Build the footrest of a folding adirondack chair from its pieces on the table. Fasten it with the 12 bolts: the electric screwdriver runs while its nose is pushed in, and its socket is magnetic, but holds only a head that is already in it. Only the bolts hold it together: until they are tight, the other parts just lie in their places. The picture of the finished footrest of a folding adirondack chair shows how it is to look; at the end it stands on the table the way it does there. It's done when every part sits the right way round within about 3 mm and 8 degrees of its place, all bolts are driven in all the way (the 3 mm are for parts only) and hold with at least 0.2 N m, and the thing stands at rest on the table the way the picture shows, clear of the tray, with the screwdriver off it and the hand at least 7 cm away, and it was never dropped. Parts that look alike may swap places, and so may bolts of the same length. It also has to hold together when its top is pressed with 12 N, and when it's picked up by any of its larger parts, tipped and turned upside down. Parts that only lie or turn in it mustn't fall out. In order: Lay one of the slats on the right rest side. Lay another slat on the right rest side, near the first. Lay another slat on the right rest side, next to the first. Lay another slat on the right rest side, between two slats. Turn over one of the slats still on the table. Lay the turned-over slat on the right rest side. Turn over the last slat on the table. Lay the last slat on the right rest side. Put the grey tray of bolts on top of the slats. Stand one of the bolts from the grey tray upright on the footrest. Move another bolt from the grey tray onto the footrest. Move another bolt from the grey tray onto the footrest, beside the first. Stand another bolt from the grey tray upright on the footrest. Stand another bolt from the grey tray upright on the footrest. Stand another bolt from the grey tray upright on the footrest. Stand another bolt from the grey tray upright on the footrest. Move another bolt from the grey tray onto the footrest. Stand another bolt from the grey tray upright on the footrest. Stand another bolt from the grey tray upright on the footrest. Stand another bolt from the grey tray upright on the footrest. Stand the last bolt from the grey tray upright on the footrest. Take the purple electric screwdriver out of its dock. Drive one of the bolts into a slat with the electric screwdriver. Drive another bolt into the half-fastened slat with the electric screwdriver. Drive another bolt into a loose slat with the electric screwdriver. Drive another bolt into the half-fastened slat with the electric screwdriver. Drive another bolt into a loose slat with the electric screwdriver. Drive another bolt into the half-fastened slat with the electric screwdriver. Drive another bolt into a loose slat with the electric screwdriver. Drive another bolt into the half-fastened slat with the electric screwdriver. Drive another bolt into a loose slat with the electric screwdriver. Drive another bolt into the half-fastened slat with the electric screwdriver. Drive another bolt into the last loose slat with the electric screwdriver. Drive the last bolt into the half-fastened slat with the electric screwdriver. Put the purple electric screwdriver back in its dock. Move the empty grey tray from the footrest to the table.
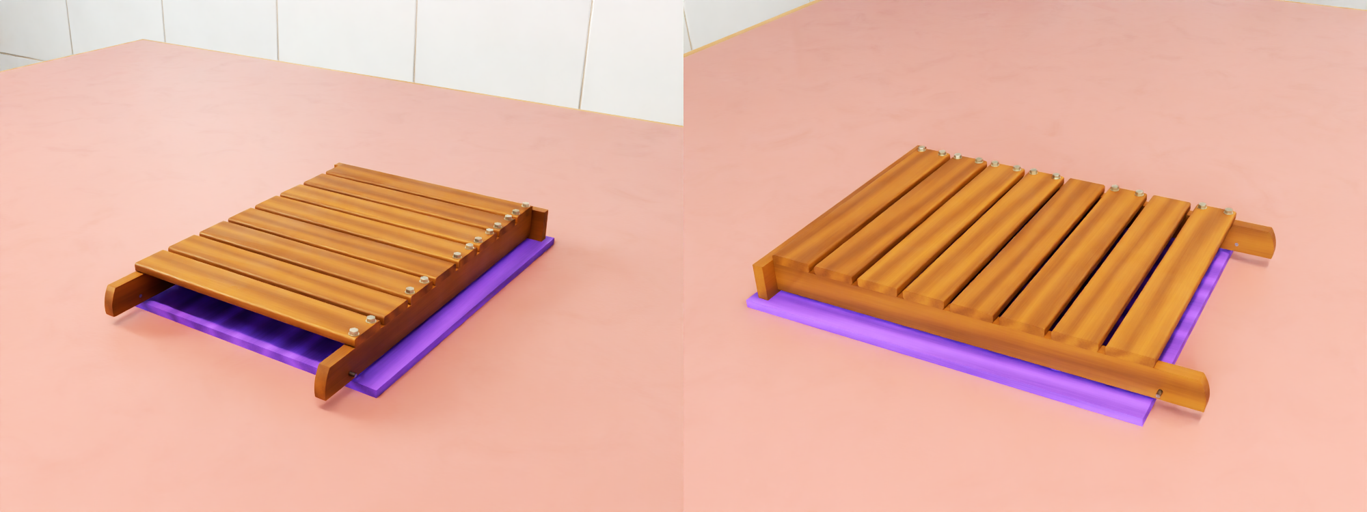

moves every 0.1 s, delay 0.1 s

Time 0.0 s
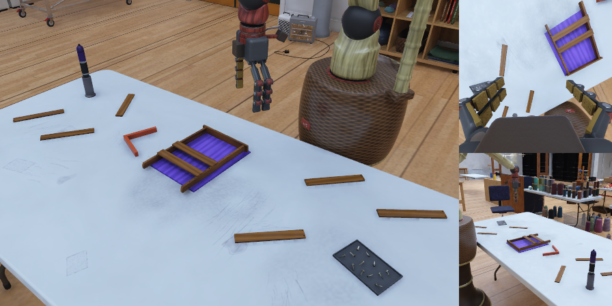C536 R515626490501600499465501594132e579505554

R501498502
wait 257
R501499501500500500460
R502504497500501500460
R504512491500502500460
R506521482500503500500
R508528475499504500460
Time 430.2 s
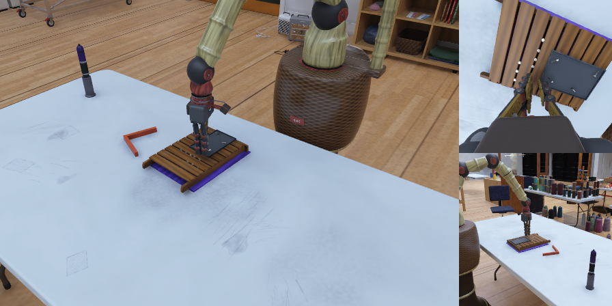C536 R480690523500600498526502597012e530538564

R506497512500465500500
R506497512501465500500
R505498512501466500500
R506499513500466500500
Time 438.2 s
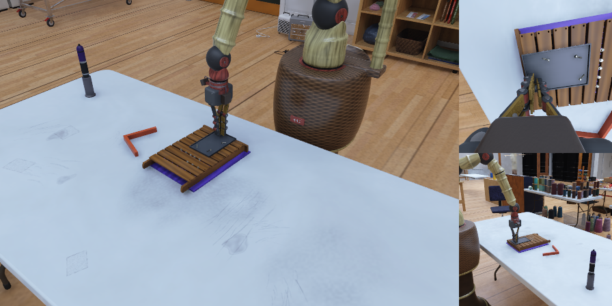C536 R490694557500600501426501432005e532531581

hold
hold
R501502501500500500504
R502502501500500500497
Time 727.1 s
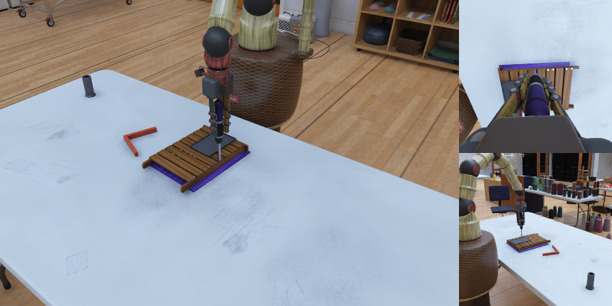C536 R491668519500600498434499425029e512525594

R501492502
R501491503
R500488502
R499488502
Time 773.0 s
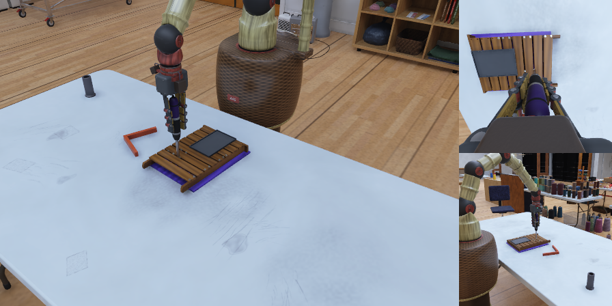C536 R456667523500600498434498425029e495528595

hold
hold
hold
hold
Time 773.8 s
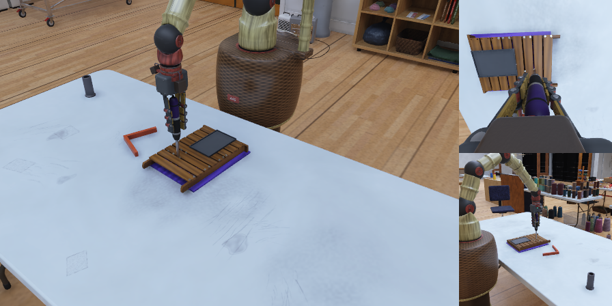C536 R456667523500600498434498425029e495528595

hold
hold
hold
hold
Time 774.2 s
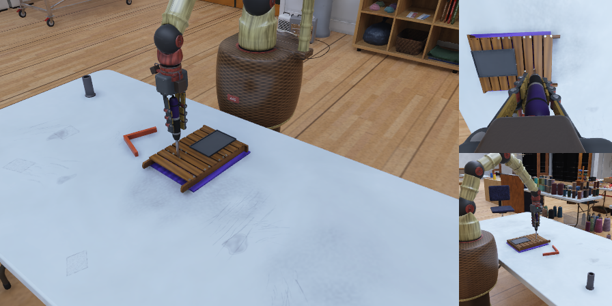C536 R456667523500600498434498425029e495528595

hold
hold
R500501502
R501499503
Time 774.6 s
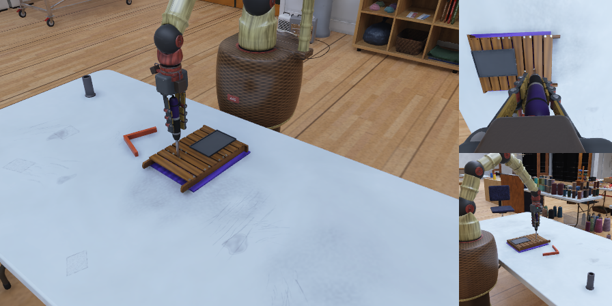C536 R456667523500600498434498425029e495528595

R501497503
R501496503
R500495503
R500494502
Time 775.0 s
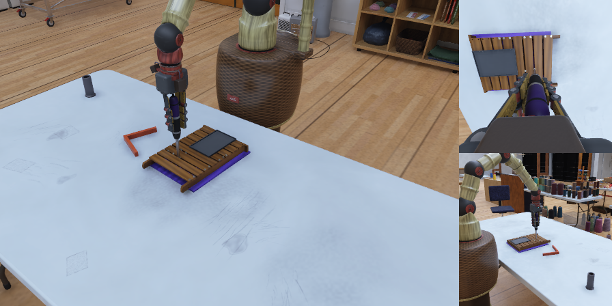C536 R456666523500600498434498425029e495528596

R500493501
hold
hold
R500498501
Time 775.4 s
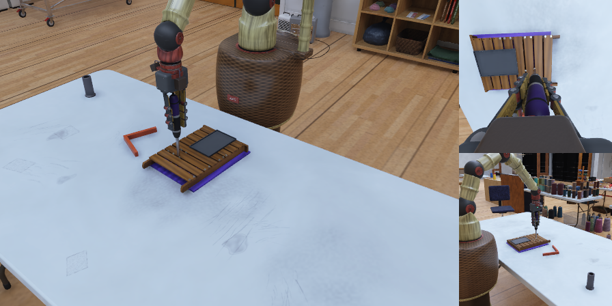C536 R456665523500600498434498425029e495527596

R500500501
R500501502
R501501503
R501501502
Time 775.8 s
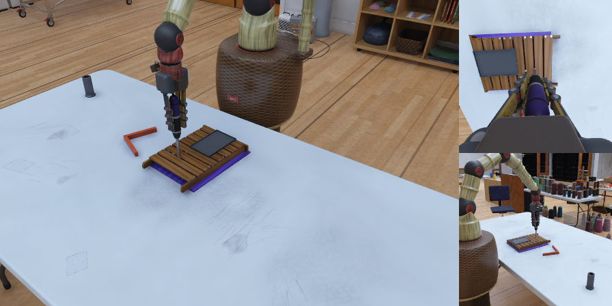C536 R456666523500600498434498425029e495528596

R501502502
R500504502
R500505502
R501504502
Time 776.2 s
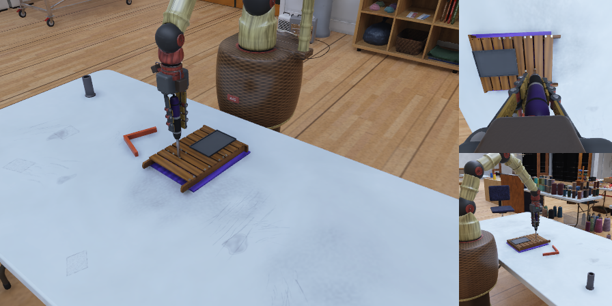C536 R456667523499600498434498425029e495528595

R501503503
R501503503501500500500
hold
R500503503
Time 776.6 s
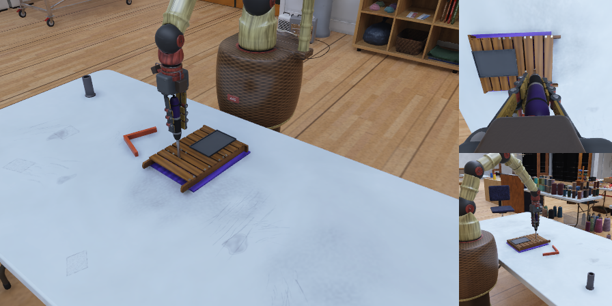C536 R457667523500600498434498425029e495528595

hold
hold
hold
hold
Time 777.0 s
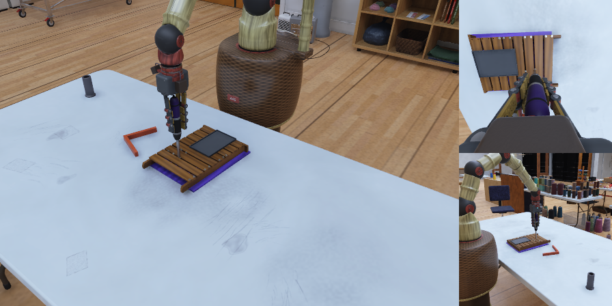C536 R456667523500600498434498425029e495528595

hold
hold
hold
hold
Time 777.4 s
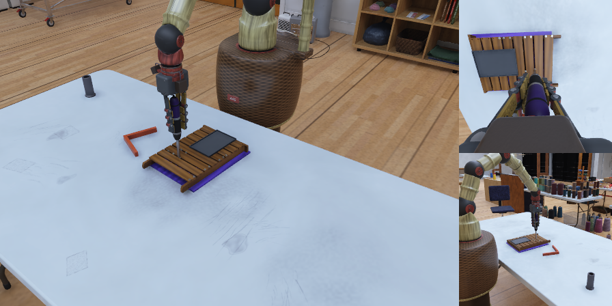C536 R456667523500600498434498425029e495528595

hold
hold
hold
hold
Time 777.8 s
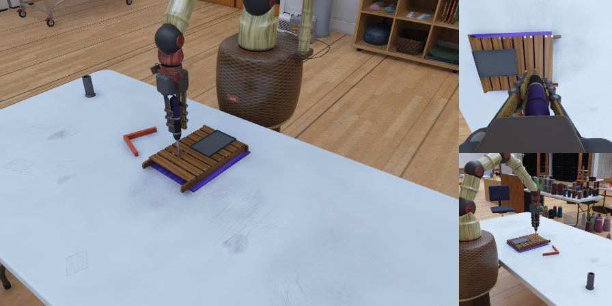C536 R456667523500600498434498425029e495528595

hold
hold
hold
hold
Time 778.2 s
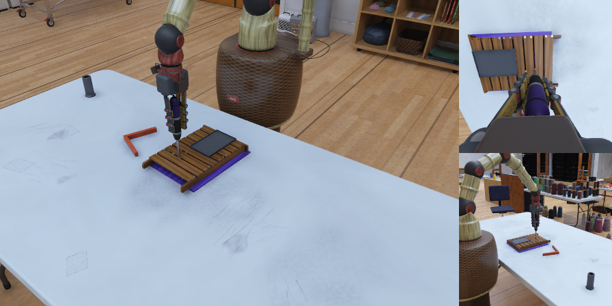C536 R456667523500600498434498425029e495528595

hold
hold
hold
hold
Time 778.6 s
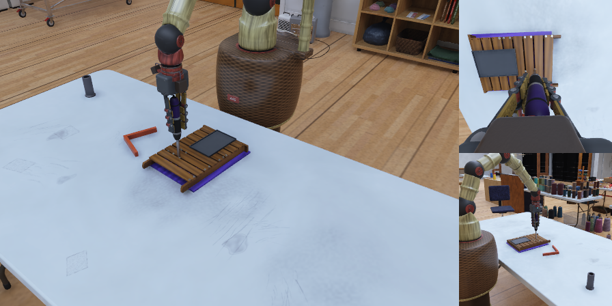C536 R456667523500600498434498425029e495528595

hold
hold
hold
R501501503
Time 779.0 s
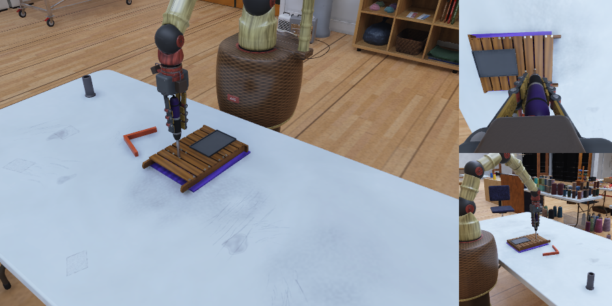C536 R456667523500600498434498425029e495528595

R501499503
R500497503
R500496503
R500495503
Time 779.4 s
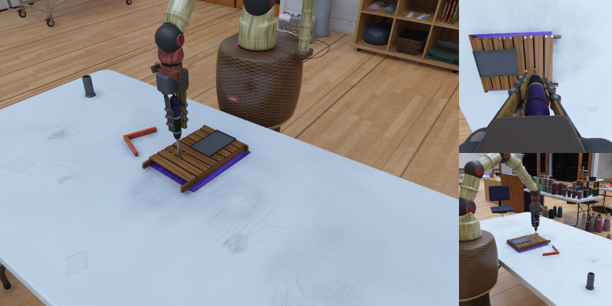C536 R456666524500600499434499425029e495528596

R500494502
R500494501
R499495501
hold
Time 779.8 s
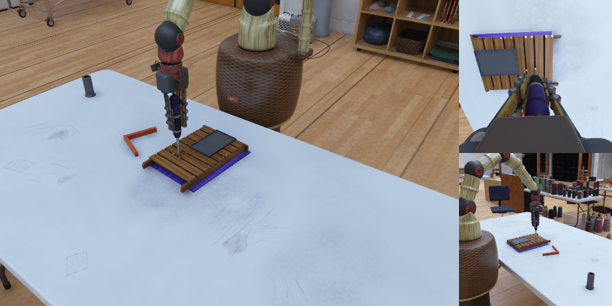C536 R457665524500600499434499425029e495527596

R499498501
R500500501
R500501501
R500501502
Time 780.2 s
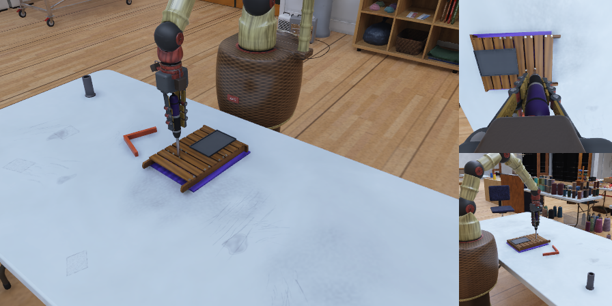C536 R456666524500600499434499425029e495528596

R500501502
R500502503
R500504503
R500505503
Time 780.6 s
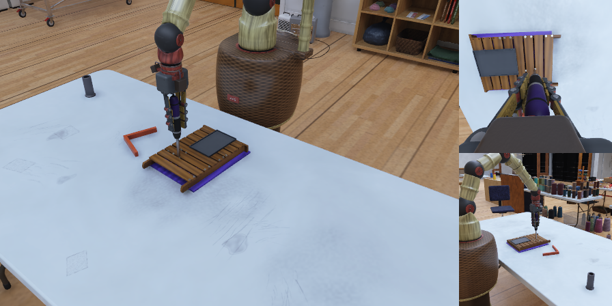C536 R456666524500600498434499425029e495528596

R500504502
hold
hold
hold
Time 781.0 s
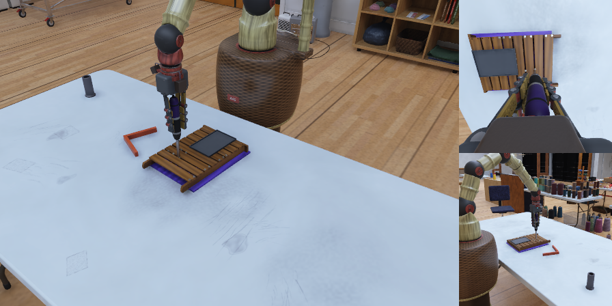C536 R456667524500600498434498425029e495528595

hold
hold
hold
hold
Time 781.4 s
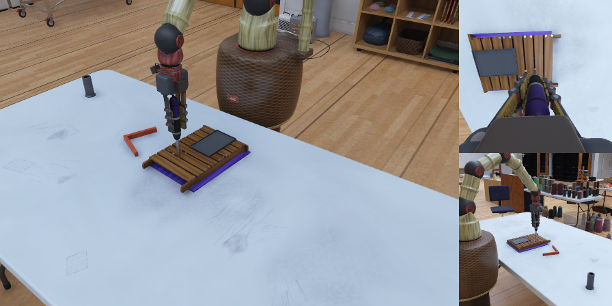C536 R456667524500600498434498425029e495528595

hold
hold
hold
hold
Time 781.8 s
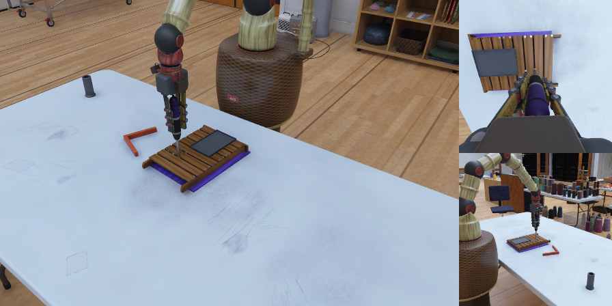C536 R456667524500600498434498425029e495528595

hold
hold
hold
hold
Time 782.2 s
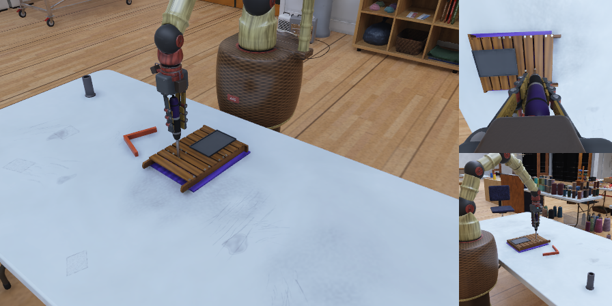C536 R456667524500600498434498425029e495528595

hold
hold
hold
hold
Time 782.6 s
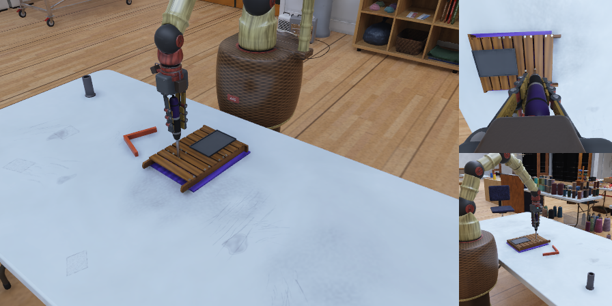C536 R456667524500600498434498425029e495528595

hold
hold
hold
hold
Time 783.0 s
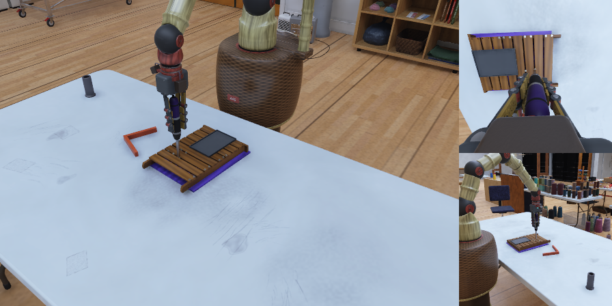C536 R456667524500600498434498425029e495528595

hold
hold
R501502503
R500497503
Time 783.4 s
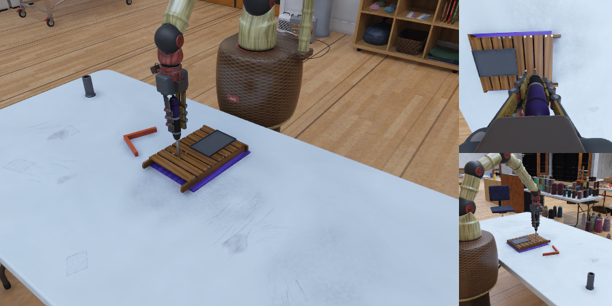C536 R456667524500600498434498425029e495528595

R500492503
R500486502
R501479501
R508479502
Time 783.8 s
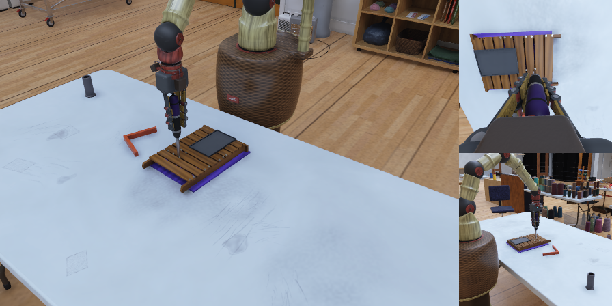C536 R456665524500600499434499425029e495527596

R517485504
R530492505
R540496507
R546497509
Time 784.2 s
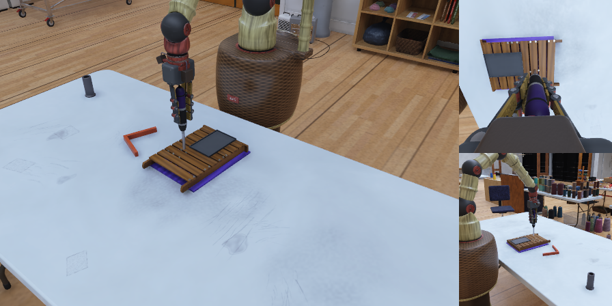C536 R466659525499600499434498425029e503521600

R547497510
R546497509
R545498507
R539499506
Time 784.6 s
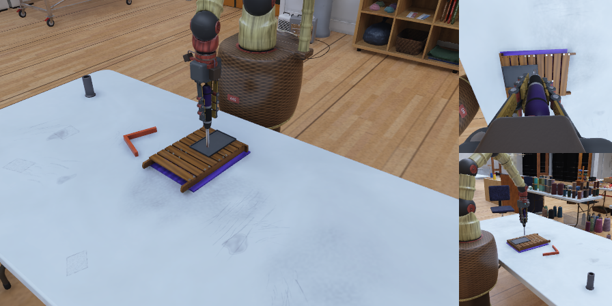C536 R484659528499600498434498425029e510518603

R532500506
R522501504
R513503503
R507504502
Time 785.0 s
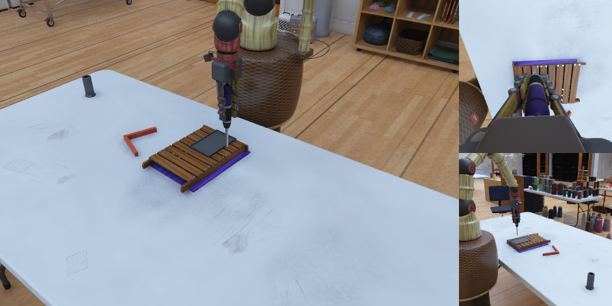C536 R498660530499600498434498425029e517516604

R502504501
R500501501
hold
hold
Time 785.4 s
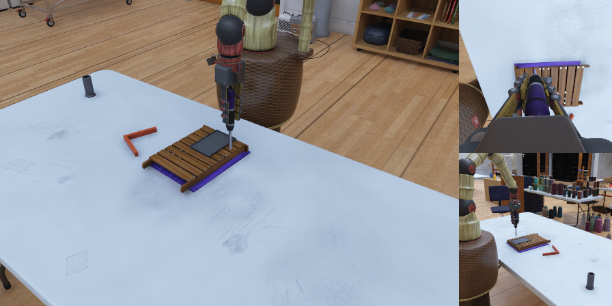C536 R500663530500600499434499425029e517517603

hold
hold
hold
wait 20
R494497500
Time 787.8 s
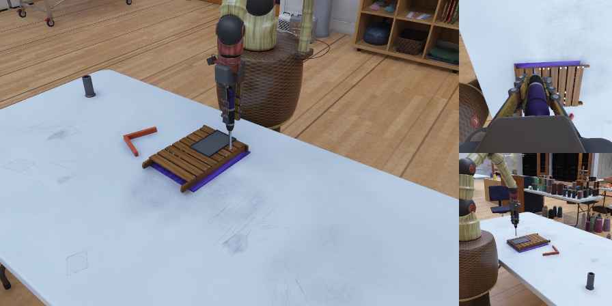C536 R500662530500600499434499425029e517517603

R484497499
R472497497
R461497496
R454497494
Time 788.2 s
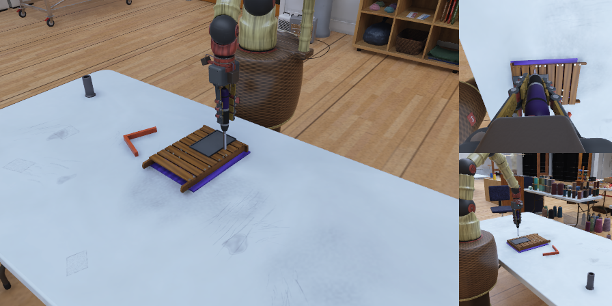C536 R494662529500600499434499425029e514518602

R452498494
R453498495
R454499495
R459499495
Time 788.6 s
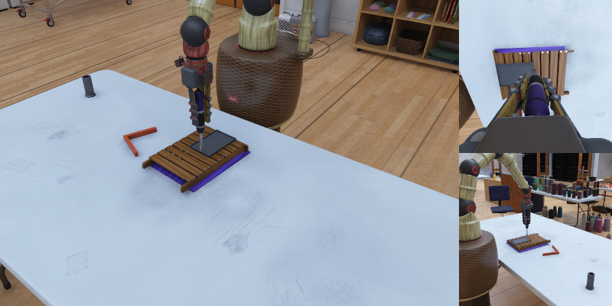C536 R470663525501600499434500425029e501523599

R467500496
R477501497
R487502499
R494501500
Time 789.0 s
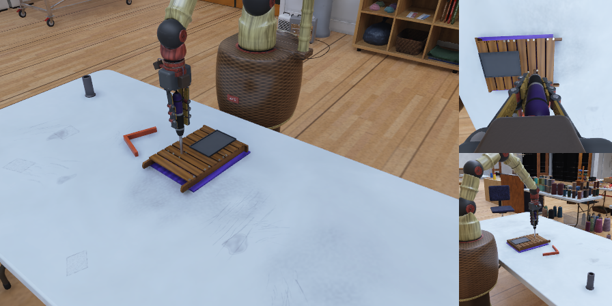C536 R457664523500600499434499425029e496527596

hold
hold
hold
hold
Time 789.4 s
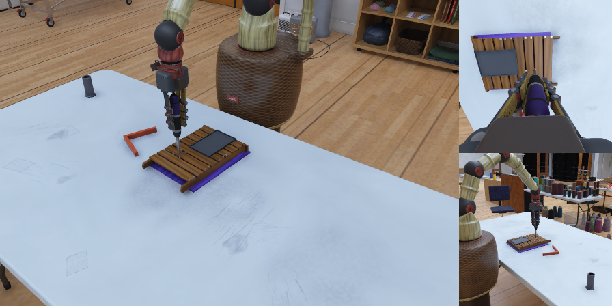C536 R457665523500600499434499425029e496527596

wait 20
R500498501
R501499501
R501500501
R500500501
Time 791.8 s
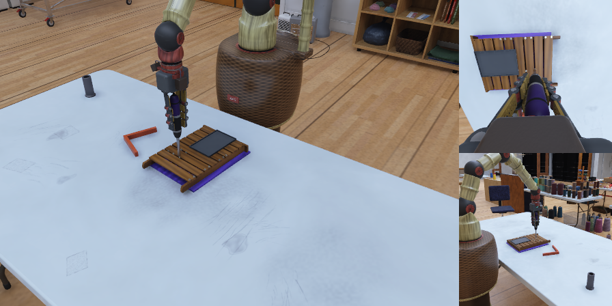C536 R457665523500600499434499425029e496527596

R500500501
R500500502
R501501502
R501502502
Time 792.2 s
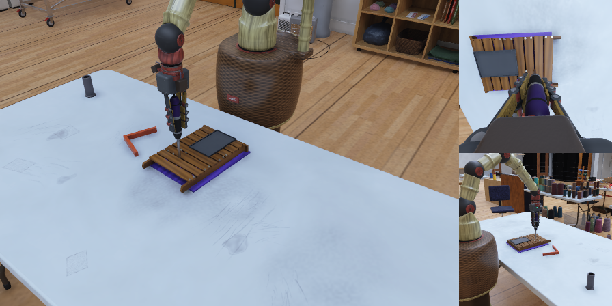C536 R457666523500600499434499425029e495528595

R500504502
R500505503
hold
hold
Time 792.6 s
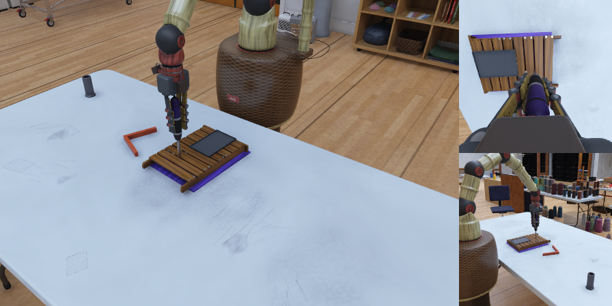C536 R457667523500600498434498425029e495528595

hold
hold
hold
hold
hold
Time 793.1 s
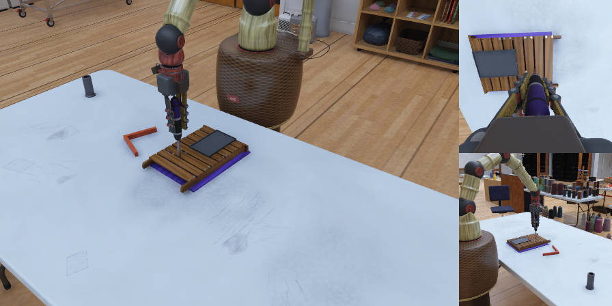C536 R457667523499600499434499425029e495528595

hold
hold
hold
hold
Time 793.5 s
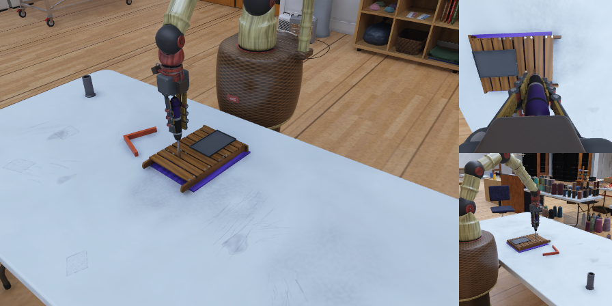C536 R457667523499600499434499425029e495528595

R500499502
R500494502
R499488501
R499481501
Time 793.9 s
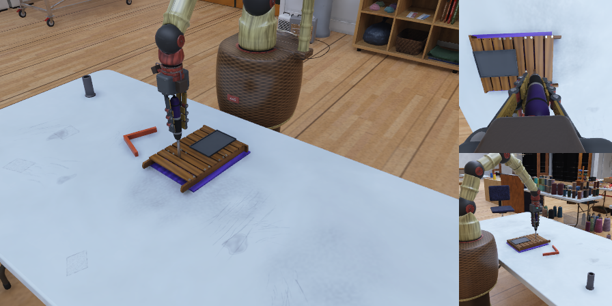C536 R457666523500600499434499425029e495527596

R504479503
R513483505
R524488505
R535493505
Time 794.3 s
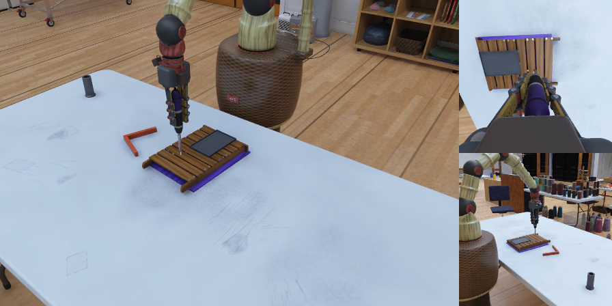C536 R459660524500600499434499425029e498524598

R543497507
R546497508
R546496508
R546496509
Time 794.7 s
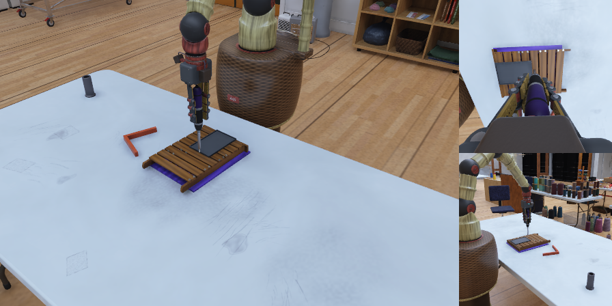C536 R479659526499600498434498425029e509519602

R542498508
R534499507
R525501505
R516502503
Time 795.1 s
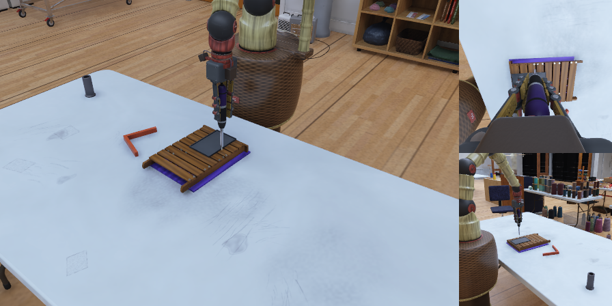C536 R495659529499600499434498425029e515517604

R509503503
R505503502
R502502502
hold
